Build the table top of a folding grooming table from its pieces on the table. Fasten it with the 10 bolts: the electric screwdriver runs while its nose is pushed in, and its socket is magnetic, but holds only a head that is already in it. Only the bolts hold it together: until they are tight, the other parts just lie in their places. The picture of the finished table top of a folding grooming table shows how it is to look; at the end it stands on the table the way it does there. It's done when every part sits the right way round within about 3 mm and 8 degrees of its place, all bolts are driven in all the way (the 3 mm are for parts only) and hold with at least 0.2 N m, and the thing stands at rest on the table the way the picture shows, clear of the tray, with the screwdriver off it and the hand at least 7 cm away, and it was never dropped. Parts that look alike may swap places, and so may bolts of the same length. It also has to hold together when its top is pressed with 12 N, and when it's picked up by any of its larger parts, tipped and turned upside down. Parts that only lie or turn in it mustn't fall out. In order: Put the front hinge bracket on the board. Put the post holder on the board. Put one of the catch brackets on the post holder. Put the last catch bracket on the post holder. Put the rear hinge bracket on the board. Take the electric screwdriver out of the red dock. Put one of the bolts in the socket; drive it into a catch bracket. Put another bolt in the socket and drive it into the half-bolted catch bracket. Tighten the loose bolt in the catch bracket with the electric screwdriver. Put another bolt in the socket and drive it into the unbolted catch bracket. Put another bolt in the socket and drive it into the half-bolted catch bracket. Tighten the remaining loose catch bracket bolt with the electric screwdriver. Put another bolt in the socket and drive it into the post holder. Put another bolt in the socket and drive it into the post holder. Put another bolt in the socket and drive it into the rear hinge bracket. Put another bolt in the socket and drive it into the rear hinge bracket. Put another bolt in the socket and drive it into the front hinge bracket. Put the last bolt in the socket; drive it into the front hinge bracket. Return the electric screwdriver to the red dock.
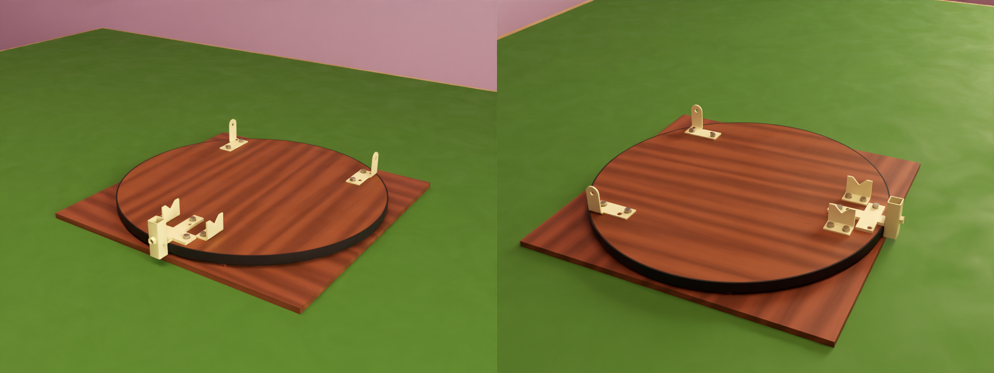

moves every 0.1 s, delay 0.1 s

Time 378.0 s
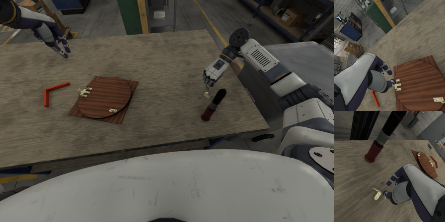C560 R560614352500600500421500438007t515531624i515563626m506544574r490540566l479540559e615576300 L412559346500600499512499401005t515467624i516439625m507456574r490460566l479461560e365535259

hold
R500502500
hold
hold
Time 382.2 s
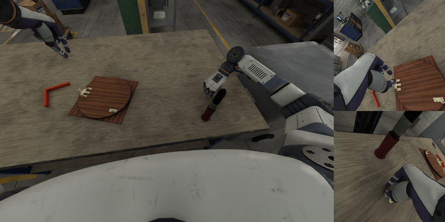C560 R563628347500600500421500439000t515537624i516556626m506544574r490540566l479540559e618580294 L412559346500600499512499401005t515467624i516439625m507456574r490460566l479461560e365535259

Rt500502499i500496498
Rt501507498i501492497m500500498r500500498l500500499
Rt501509497i501493497m500500497r500500497l501500497
Rt501513496i501495498m500500497r500500497
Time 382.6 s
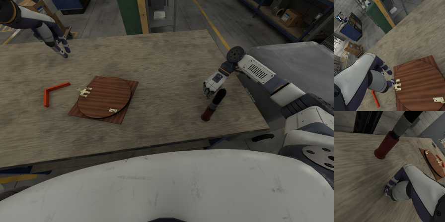C560 R563628347500600500421500439000t515538625i517550625m506544574r490540566l479540559e618580294 L412559346500600499512499401005t515467624i516439625m507456574r490460566l479461560e365535259

Rt501513497i501494498m500500497r500500497l501500498
Rt502512497m500500497r500500497l500500498
Rm500500497r500500497l500500498
Rm500500497r500500497l500500498
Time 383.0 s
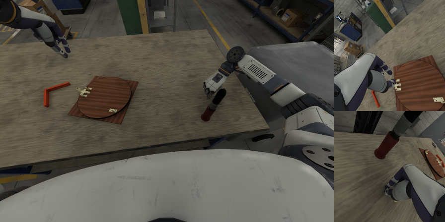C560 R563628347500600500421500439000t514539625i517550625m506544569r490540562l479540556e618580294 L412559346500600499512499401005t515467624i516439625m507456574r490460566l479461560e365535259

Rm500500497r500501497l500501498
Rm500500497l500501498
Rm500500497
Rm500501498r499501499l500501499
